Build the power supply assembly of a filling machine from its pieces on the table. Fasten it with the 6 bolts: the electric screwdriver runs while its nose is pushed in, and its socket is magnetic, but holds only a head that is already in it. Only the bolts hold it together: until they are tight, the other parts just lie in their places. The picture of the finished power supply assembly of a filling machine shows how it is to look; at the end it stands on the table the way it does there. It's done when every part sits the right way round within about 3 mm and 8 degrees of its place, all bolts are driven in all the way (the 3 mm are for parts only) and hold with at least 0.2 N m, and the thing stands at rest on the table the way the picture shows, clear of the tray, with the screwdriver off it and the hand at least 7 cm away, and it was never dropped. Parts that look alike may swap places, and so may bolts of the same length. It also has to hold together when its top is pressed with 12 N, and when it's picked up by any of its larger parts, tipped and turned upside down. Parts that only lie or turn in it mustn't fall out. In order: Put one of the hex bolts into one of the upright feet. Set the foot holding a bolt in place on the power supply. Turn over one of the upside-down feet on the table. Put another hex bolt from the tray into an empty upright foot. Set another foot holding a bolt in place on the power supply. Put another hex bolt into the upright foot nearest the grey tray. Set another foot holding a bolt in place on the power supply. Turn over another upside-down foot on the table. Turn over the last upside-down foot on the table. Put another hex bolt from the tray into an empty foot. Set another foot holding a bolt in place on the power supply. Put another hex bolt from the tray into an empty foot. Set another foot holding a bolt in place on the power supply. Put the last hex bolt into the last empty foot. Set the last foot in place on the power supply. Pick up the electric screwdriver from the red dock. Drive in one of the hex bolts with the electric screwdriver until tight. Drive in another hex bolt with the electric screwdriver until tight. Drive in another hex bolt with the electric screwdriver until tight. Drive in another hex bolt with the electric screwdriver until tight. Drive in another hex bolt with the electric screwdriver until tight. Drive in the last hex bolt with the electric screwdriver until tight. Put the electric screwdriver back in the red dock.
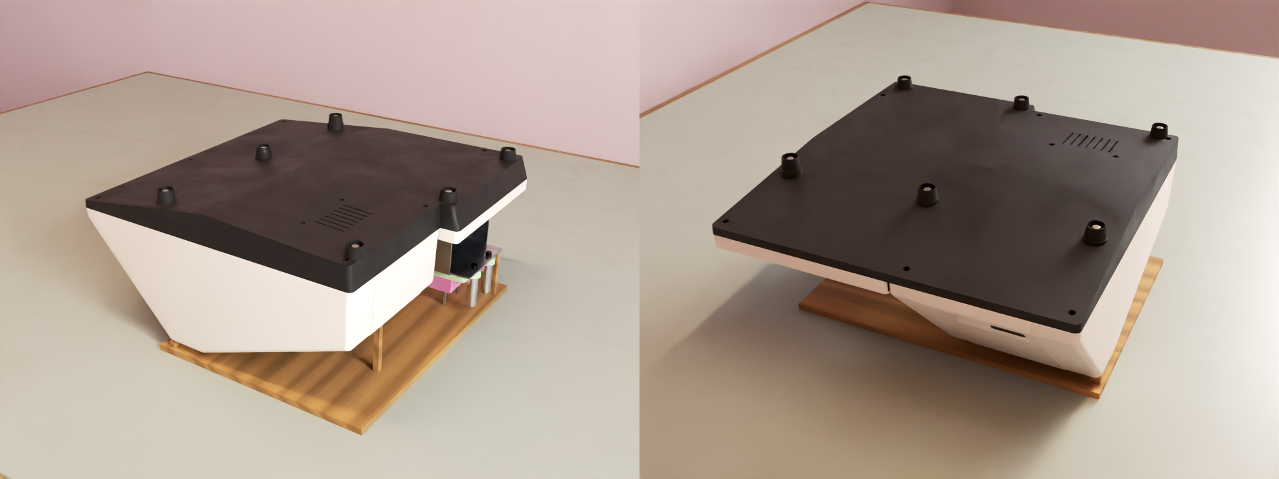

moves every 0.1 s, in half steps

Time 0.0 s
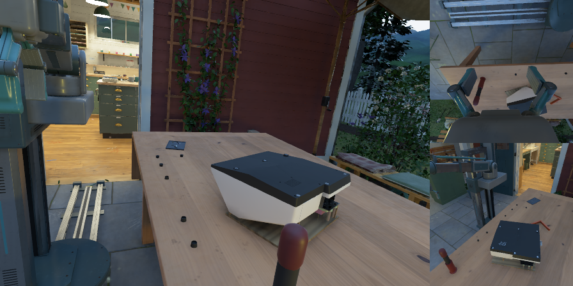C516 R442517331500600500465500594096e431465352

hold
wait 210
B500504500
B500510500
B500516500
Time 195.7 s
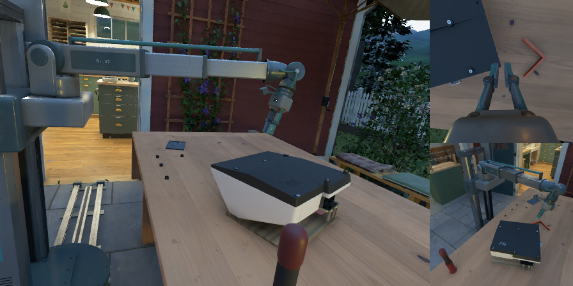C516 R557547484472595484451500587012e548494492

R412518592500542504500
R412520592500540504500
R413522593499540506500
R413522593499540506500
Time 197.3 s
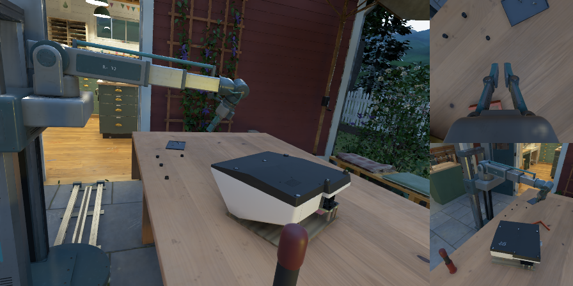C516 R501564543452585520538500593012e505512525

R422530591509538517500
R422532591509538517500
R420536590511538518500
R417538591513536517500
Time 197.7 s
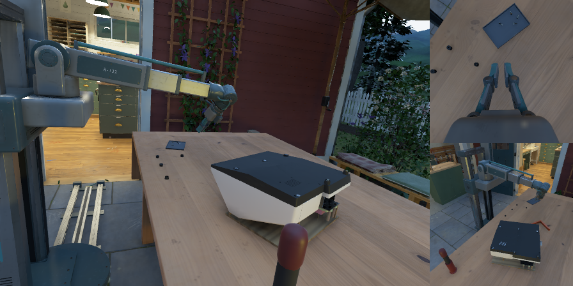C516 R488569558450579534556500583012e495519530

R417542591515536518500
R418542589515536518500
R419544583518536517500
R423544576518534517500
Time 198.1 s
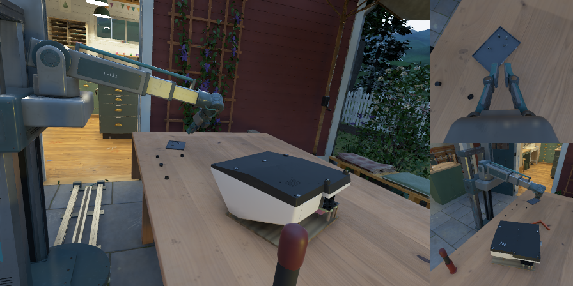C516 R475576572450571550571500571012e483529534

R432542569517532515500
R440542562517528515500
R450542554515524511500
R460542544514520508500
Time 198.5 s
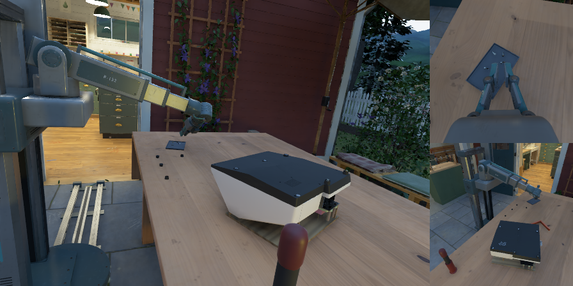C516 R466583581454563563581500559012e472538535

R471540534512518507500
R480534526510514506500
R488526516507510504500
R493518508
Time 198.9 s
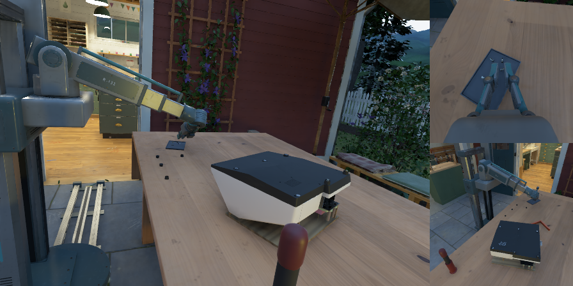C516 R463588585457558569585500553012e466546536

R498510503
hold
hold
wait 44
R497504505
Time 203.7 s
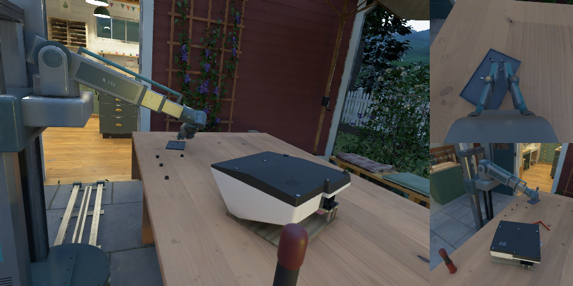C516 R462589586457558570585500553012e466547536

R493510512500502500500
R488516521
R483520529502504501500
R482522531502504501500
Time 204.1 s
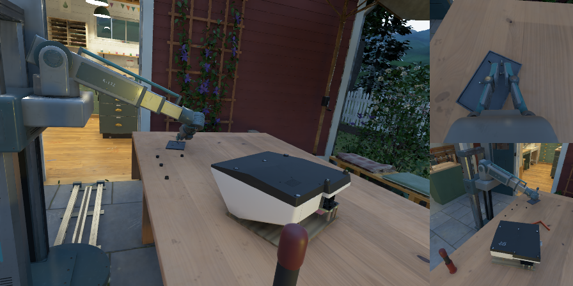C516 R461591588458557570586500552012e464549538

R480522530500504500500
R485518526500504500500
R486514520
R491512516
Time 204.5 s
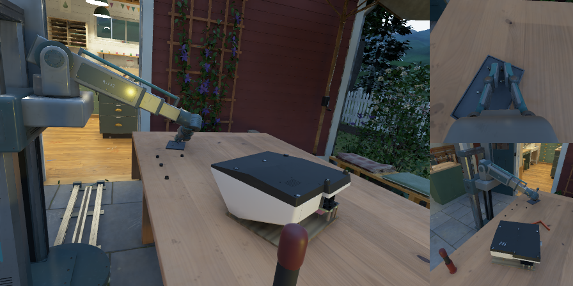C516 R458594593459557571587500550012e462551541

R495510509
R497508505
hold
hold
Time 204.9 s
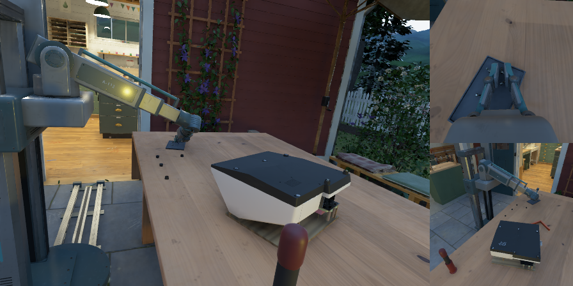C516 R458595594459557571587500550012e461553542

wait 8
R500502500
hold
hold
R500502500
R500502500
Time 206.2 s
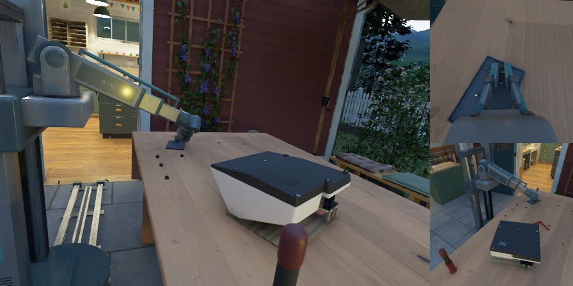C516 R457595594459557571587500550012e461553542

R500504500
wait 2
R500502500
R500502500500500500494
R500504500500500500494
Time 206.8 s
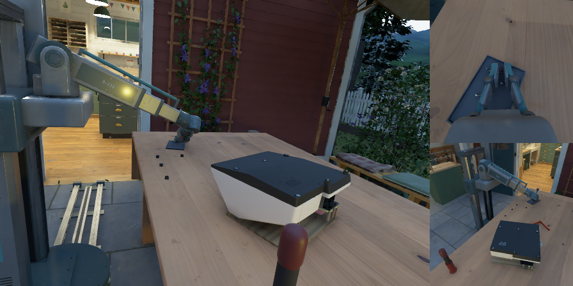C516 R457596594459557571587500550012e461553542

R500504500500500500494
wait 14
R502502501
R502492501
R502480501498500499500
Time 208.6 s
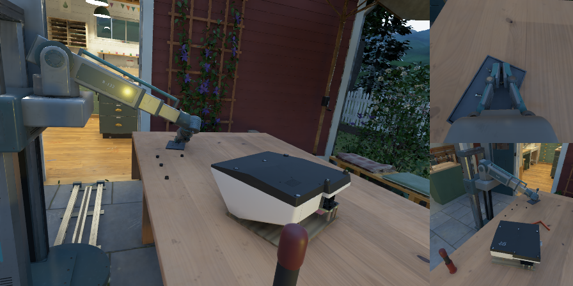C516 R457596594459557571587500550007e461553542

R503470495493500496500
R503464488486500492500
R504464473478498487500
R510464459469498482500
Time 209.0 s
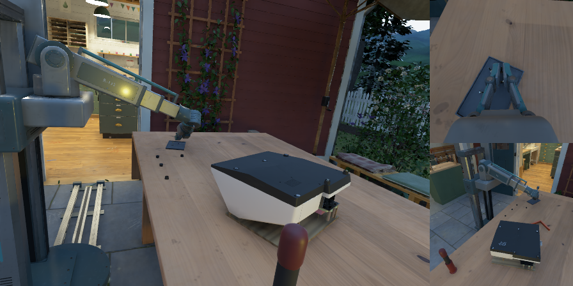C516 R458591592461562568587500550007e460546542

R512468444464498479500
R515470435460498477500
R516476428459496476500
R518480425459496476500
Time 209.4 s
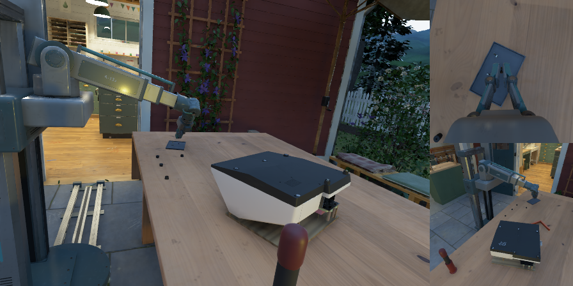C516 R460586583468579553586500551007e457534541

R518484422460496474500
R518486422458496473500
R516488421458496473500
R518488422458496473500
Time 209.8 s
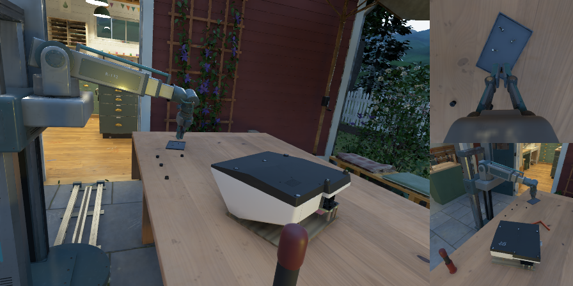C516 R463584570480592533585500553007e453526540

R519490421458496473500
R520492422458496473500
R520494422459496471500
R520496422461496472500
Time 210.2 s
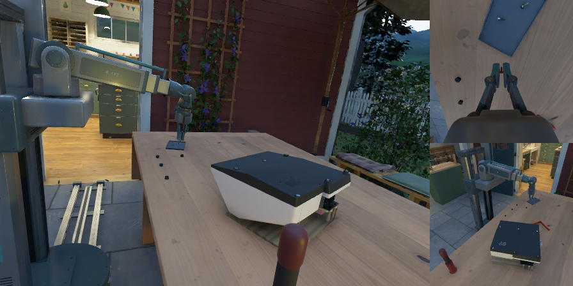C516 R466582558493599511584500555007e449521539

R519498428462496473500
R515502435465496477500
R512506444470496480500
R509510452473498482500
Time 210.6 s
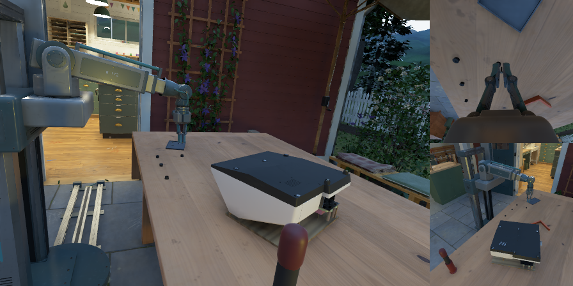C516 R468582547506599492582500557007e444521539

R507514465479498485500
R505516475482498487500
R503516488
R501512494492498493500
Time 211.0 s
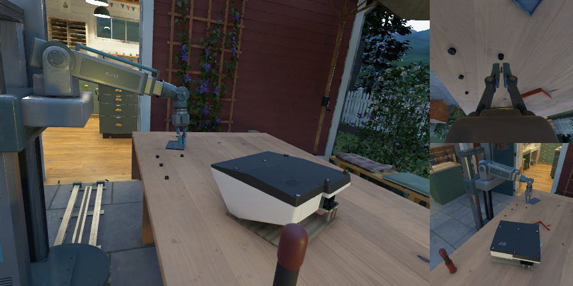C516 R469585542514597482582500558007e441524539

R500508496495500497500
hold
hold
R500500500
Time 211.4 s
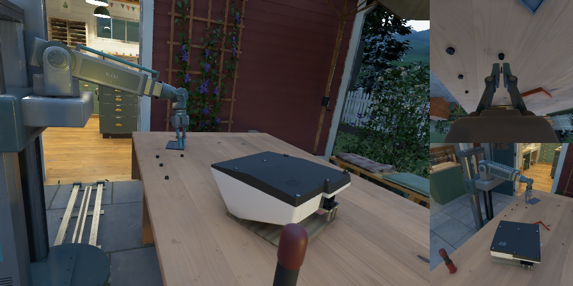C516 R469586542515597479582500558007e441525540

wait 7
R500506500
R502516501
R502524501
R503530499
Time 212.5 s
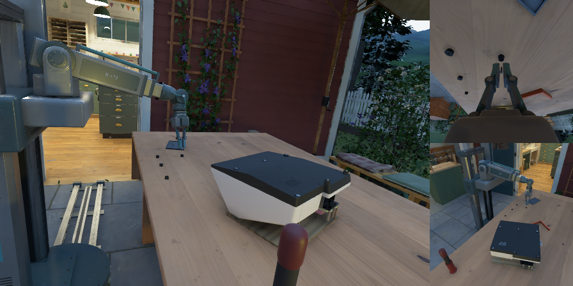C516 R469588542515597479582500558007e441526540

R503530499
R501528498
R501524498
R500520500
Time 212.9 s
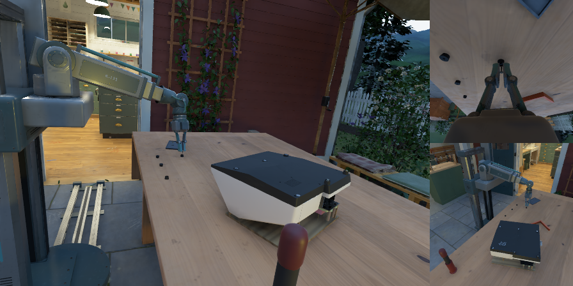C516 R470592542515597479582500558007e441530540

R500514500
R499510502
hold
hold
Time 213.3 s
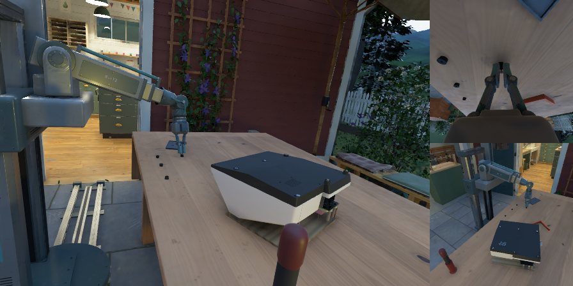C516 R470594542515597479582500558007e441532540

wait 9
R499502497
hold
hold
hold
R500502500
hold
hold
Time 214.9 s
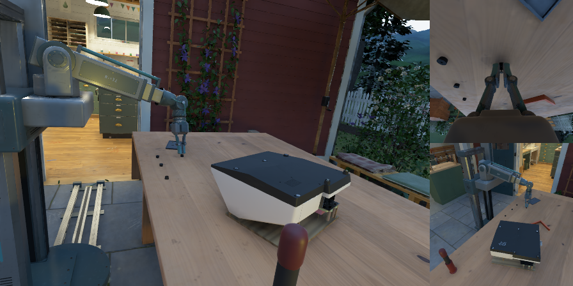C516 R469594542515597479582500558007e441532540

R500502500
R501502498
hold
R502502501
hold
R499504502
hold
R498502499
hold
R500504500
hold
R500502500
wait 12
R500498500
hold
